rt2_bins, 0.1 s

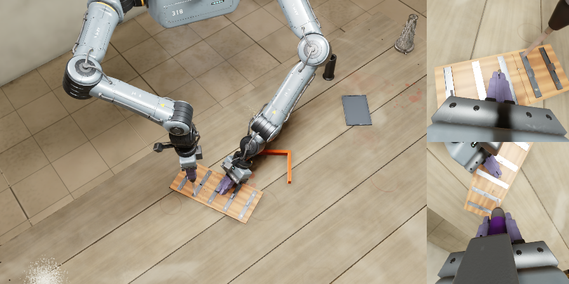R 464 -165 169, 0 1 -100, 99 -17 -1, 34. L 493 -71 32, 22 -61 -76, -94 -34 0, 2. Base. Camera 1356 -250 1563, -57 11 -81, 28 96 -7

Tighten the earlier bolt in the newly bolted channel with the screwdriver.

0 128 128 128 128 128 128 255 128 128 126 128 128 128 255 128 128 128
